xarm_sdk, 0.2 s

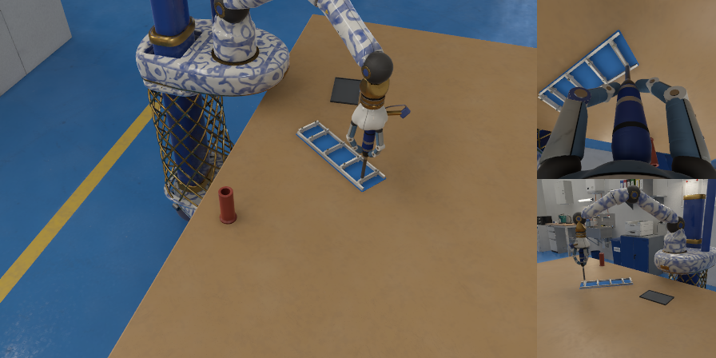R 563 -310 138, 1 0 -100, -15 -99 0, 20, tips 0 -17 145, 21 10 146, -10 9 145. Base. Camera 664 -1371 1056, -24 67 -71, 94 33 -1
arm.set_servo_cartesian([563.4, -309.7, 138.5, -179.9, -0.8, -8.6])
arm.set_gripper_position(120)
arm.move_thumb(0.0, -17.1, 145.4)
arm.move_index(20.7, 10.4, 145.7)
arm.move_middle(-10.2, 9.2, 145.1)
base.move(0.0, 0.0, 0.0)

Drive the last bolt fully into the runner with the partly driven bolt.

arm.set_servo_cartesian([563.7, -309.0, 138.2, -179.9, -0.8, -8.5])
arm.set_gripper_position(106)
arm.move_thumb(2.0, 12.0, 127.4)
arm.move_index(-15.3, -11.5, 116.8)
arm.move_middle(17.3, -9.4, 121.6)
base.move(0.1, 0.1, 0.0)
